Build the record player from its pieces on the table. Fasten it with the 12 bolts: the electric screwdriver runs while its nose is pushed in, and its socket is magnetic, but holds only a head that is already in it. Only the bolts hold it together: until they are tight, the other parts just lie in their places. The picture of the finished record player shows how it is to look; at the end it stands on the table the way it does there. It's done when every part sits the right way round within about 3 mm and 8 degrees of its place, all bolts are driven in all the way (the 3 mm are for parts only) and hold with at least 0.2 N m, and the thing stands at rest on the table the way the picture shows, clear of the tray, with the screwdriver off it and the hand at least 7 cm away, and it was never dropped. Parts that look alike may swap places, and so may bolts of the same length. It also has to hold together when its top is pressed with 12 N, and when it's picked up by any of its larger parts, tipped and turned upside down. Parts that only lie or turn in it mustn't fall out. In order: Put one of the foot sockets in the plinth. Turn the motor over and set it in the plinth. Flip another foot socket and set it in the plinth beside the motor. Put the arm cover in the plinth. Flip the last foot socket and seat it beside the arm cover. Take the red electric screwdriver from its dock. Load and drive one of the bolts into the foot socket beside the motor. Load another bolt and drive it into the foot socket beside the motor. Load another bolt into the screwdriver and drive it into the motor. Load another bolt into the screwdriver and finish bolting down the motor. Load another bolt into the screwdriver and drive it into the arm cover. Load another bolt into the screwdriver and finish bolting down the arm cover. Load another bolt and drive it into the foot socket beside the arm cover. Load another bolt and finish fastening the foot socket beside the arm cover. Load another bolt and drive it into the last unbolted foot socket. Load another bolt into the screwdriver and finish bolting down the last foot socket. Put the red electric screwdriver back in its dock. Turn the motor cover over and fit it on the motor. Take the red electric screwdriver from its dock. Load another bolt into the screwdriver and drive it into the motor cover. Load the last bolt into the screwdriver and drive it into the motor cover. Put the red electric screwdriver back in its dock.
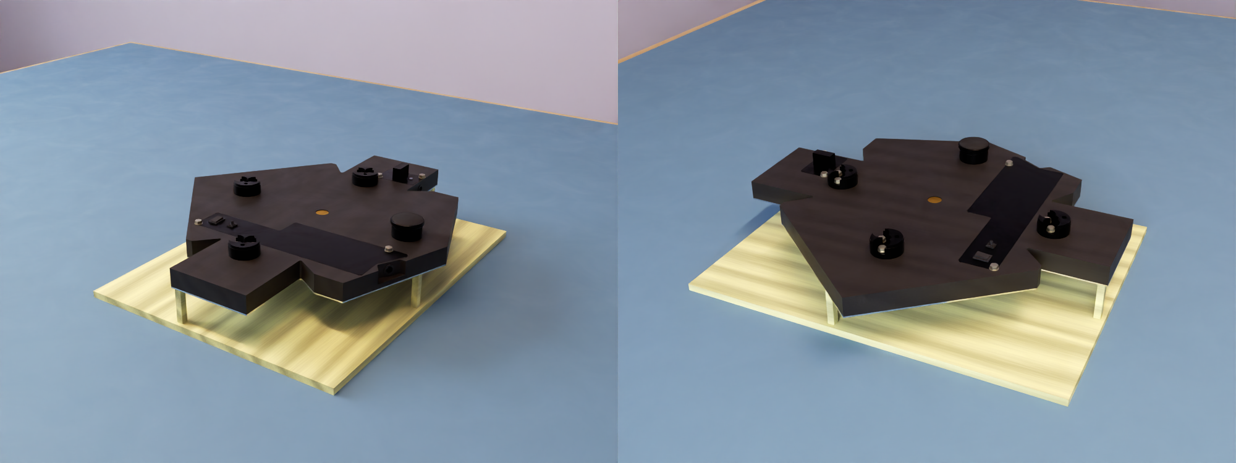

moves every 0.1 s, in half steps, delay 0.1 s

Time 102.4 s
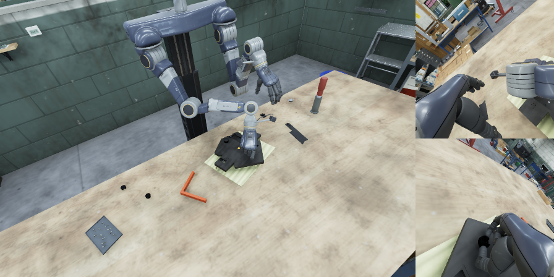C543 R529694420500600502480502402010t518529606i517565608m506545565r490542557l479541552e457643465 L550638463500600500449500586096t515512623i521394624m504394625r487393622l472396602e524653520

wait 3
Ri501495498
hold
Rt500502499
hold
hold
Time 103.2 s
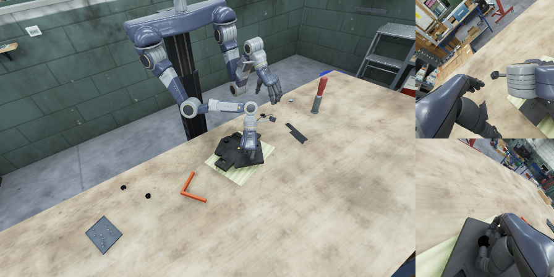C543 R529694420500600502480502402011t518529606i518565608m506545565r490542557l479541552e457643465 L550638463500600500449500586096t515512623i521394624m504394625r487393622l472396602e524653520

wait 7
R500500500
hold
hold
hold
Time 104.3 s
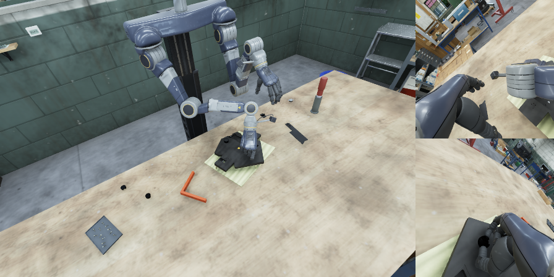C543 R529694420500600502480502402011t518529606i518565608m506545565r490542557l479541552e457643465 L550638463500600500449500586096t515512623i521394624m504394625r487393622l472396602e524653520

R498500500
hold
hold
hold
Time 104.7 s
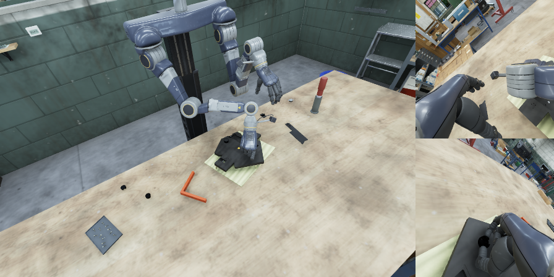C543 R529694420500600502480502402011t518529606i518565608m506545565r490542557l479541552e457643465 L550638463500600500449500586096t515512623i521394624m504394625r487393622l472396602e524653520

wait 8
Rt500501499i501497499
Rt500501500i500499500
Rt500499500i500501500
Rt500497501i500503500
Rt500496500i500504500
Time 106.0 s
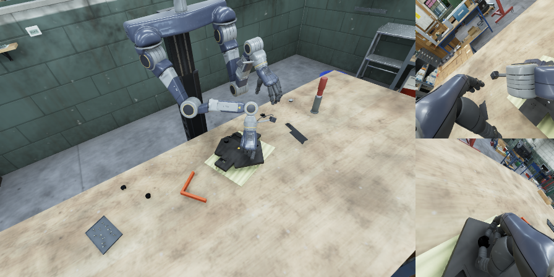C543 R529694420500600502480502402013t518528607i518566609m506545565r490542557l479541552e457643464 L550638463500600500449500586096t515512623i521394624m504394625r487393622l472396602e524653520

Rt499494501i499505500m500500502r500499502l500499501
Rt499497499i499504499m500499505r500499504
Ri499502499m500499507l501497503
Rt500500499m500500506l501498503
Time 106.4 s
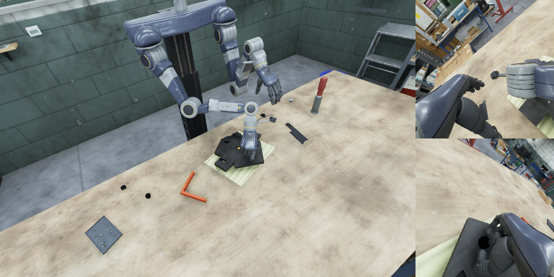C543 R529694420500600502480502402019t517523606i517571608m506544569r490541561l478540554e457643464 L550638463500600500449500586096t515512623i521394624m504394625r487393622l472396602e524653520

Rm500500505r500500502l500499505
Rr500500502
hold
Rr500500502l500500502
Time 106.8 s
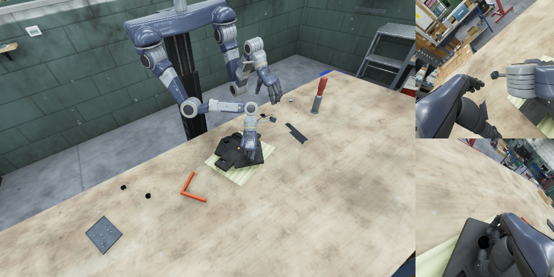C543 R529694420500600502480502402019t517523606i517571608m506544574r490541564l478539559e457643464 L550638463500600500449500586096t515512623i521394624m504394625r487393622l472396602e524653520

Rr500500502
hold
Rr500500502
Rr500499501
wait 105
R498494500
R498490500
R498476502
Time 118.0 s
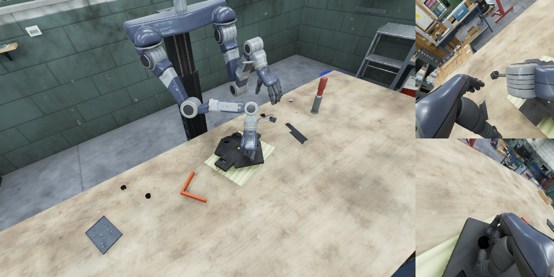C543 R529694420500600502480502402019t517523606i517571608m506544574r490540566l478539560e457643464 L550638463500600500449500586096t515512623i521394624m504394625r487393622l472396602e524653520

R499462504
R496440503
R494422501498498500500
R488412500496496499500
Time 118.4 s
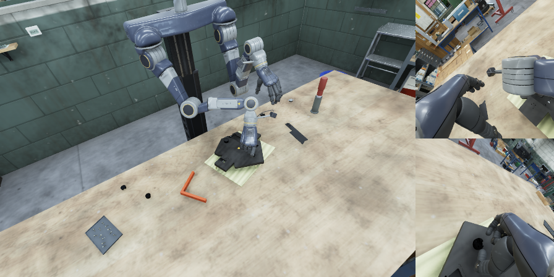C543 R529683420500600501480501402019t517523606i517571608m506544574r490540566l478539560e457642463 L550638463500600500449500586096t515512623i521394624m504394625r487393622l472396602e524653520

R484410498493496497500
R475408498492494497500
R469406498492490497500
R465408497490490498500e485496478
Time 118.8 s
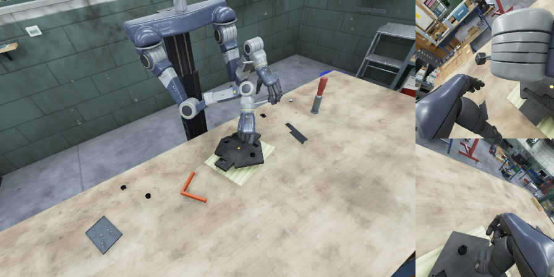C543 R525663419503600496484497401019t517523606i517571608m506544574r490540566l478539560e455642461 L550638463500600500449500586096t515512623i521394624m504394625r487393622l472396602e524653520

R465410495489490496500
R459418496489490496500
R449430497490490498500
R437450497490492498500
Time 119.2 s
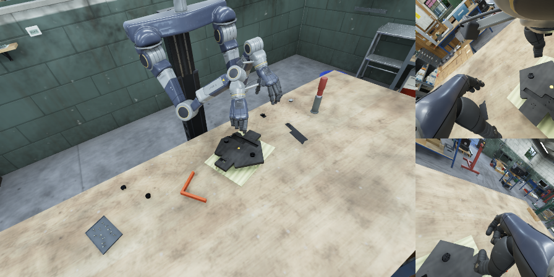C543 R517644418507599488492489401019t517523606i517571608m506544574r490540566l478539560e451642457 L550638463500600500449500586096t515512623i521394624m504394625r487393622l472396602e524653520

R426468495492492497500
R414484494492492497500
R408494495492492497500
R404498494492492497500
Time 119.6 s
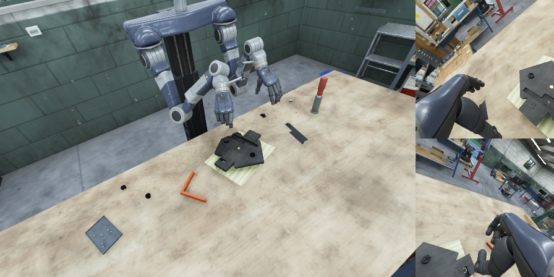C543 R500638416510598482498482402019t517523606i517571608m506544574r490540566l478539560e438649460 L550638463500600500449500586096t515512623i521394624m504394625r487393622l472396602e524653520

R402498490492492497500
R399498489492494497500
R398498491492494497500
R406498494492494497500
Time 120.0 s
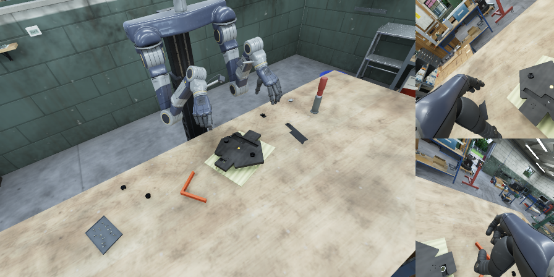C543 R478638414514596476503476403019t517523606i517571608m506544574r490540566l478539560e424657473 L550638463500600500449500586096t515512623i521394624m504394625r487393622l472396602e524653520

R421500496494494499500
R443500498496496499500
R464500501496498499500
R482500501
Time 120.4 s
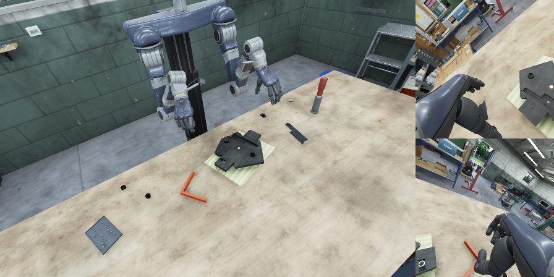C543 R463638413517595473507471404019t517523606i517571608m506544574r490540566l478539560e418659485 L550638463500600500449500586096t515512623i521394624m504394625r487393622l472396602e524653520

R494498501
R498498502
hold
hold
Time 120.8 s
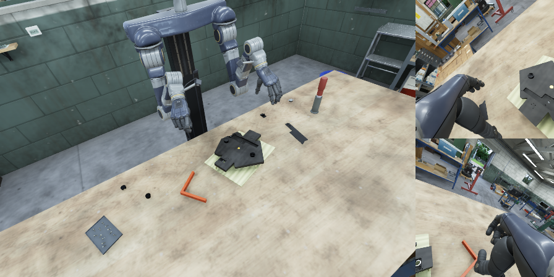C543 R462638413517595472507471405019t517523606i517571608m506544574r490540566l478539560e418659486 L550638463500600500449500586096t515512623i521394624m504394625r487393622l472396602e524653520

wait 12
Li498500500m500513500r500505501
Li496500500m500539491r500528499l501515506
Li495500500m501557468r501560478l505546502
Li496500500m502548453r502560452l507564478
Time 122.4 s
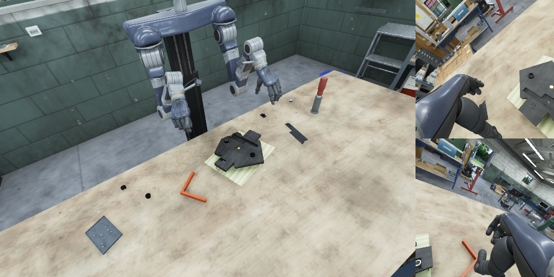C543 R462638413517595472507471405019t517523606i517571608m506544574r490540566l478539560e418659486 L550638463500600500449500586084t515512623i518394624m504432616r486423620l473413609e524653520

Lm502525459r504537447l506549454
Ll503521458
Lm501501492l500501478
Lm500500498r500499497l500498494
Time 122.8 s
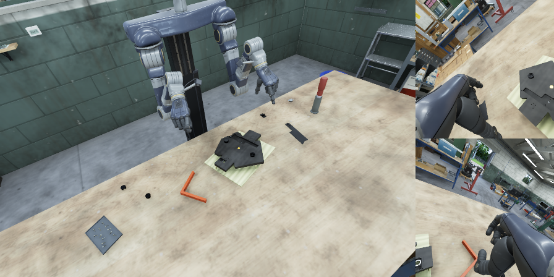C543 R462638413517595472507471405019t517523606i517571608m506544574r490540566l478539560e418659486 L550638463500600500449500586072t515512623i515395624m506457575r490460567l478462563e524653520

Lr500499499l500499497
Ll501500497
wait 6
Lt500498501i500506502
L505504509t500490501i500516501
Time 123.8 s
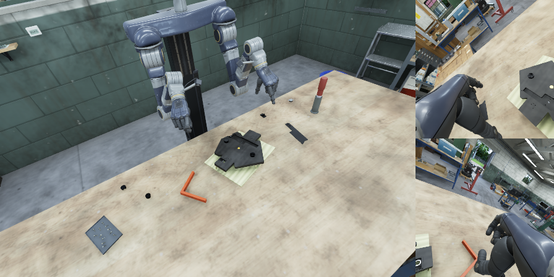C543 R462638413517595472507471405019t517523606i517571608m506544574r490540566l478539560e418659486 L550638463500600500449500586072t515512623i515395624m506457574r490460566l479461560e524653520

L513510520500498500500t500488501i500516499
L523520533500496500500t500486501i500511496
L531530546500496500500i500510486
L541538559500494500500i501511484
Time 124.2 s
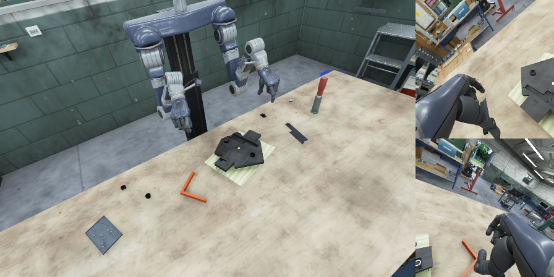C543 R462638413517595472507471405019t517523606i517571608m506544574r490540566l478539560e418659486 L554641468500600500447500585049t515498627i516413623m506456574r490460566l479461560e522656526

L548542566498494500500t500500497i501510487
L553546571500492500500t500496494i501510494
L554550575500492500500t500490487i500503499
L553550573500494498500t500489484i500505500
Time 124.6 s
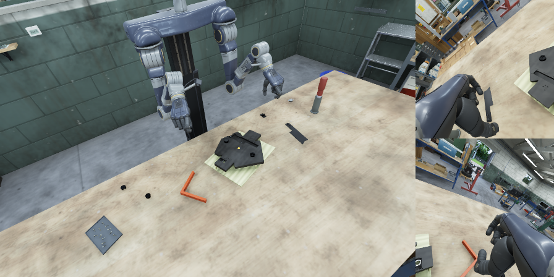C543 R462638413517595472507471405019t517523606i517571608m506544574r490540566l478539560e418659486 L565651482500600500443500582037t516493622i517427608m506456574r490460566l479461560e515659539

L551550571500492498500t500490487i500502500
L551552571500492500500t501492493
L551554573500492500500t499501501i500502499
L551554571500492500500t500497499i501506498m500500498r500500498l500500498
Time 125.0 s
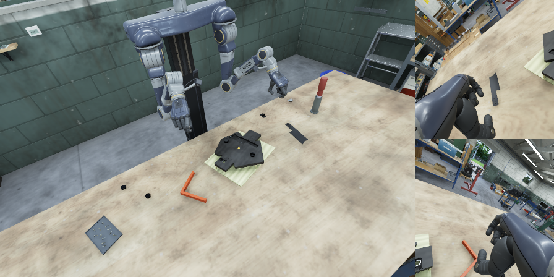C543 R462638413517595472507471405019t517523606i517571608m506544574r490540566l478539560e418659486 L577663498500600500439500579023t516481607i517429608m506456574r490460566l479461560e508660545

L551552569500492500500t501494498i502509497m500500497r500500497l501500497
L553550569502492498500t501489496i501509497m500500497r500500497
L555548573502494498500t501500499i499495501m500500502r500500501l500500501
L554546575500494500500t500501501m500500502
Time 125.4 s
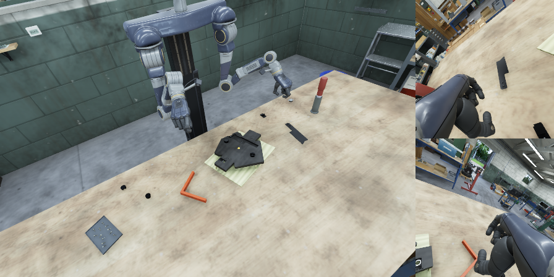C543 R462638413517595472507471405019t517523606i517571608m506544574r490540566l478539560e418659486 L588675514500600500434500575012t516474606i518438605m506457572r490460564l479461557e508660545

L552546575500492500500i499492503
L551548571500492498500m500500501l500500501
L550548567500492498500
L550548567502492500500
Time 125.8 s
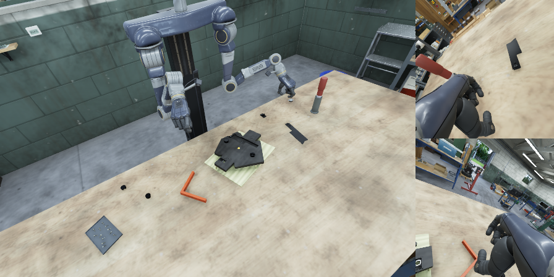C543 R462638413517595472507471405019t517523606i517571608m506544574r490540566l478539560e418659486 L600685530500600500430500572019t516477607i517429608m506457574r490460566l478461559e514659542

L551548569502492500500
L548542564500494498500
L542536554500494498500
L532526542
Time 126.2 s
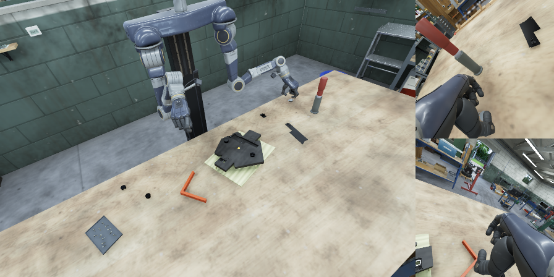C543 R462638413516595472507471405019t517523606i517571608m506544574r490540566l478539560e418659486 L611696544499600500427500568019t516477607i517429608m506457575r490460566l478461559e525658540

L518516528502498500500
L506506515
hold
L498498500
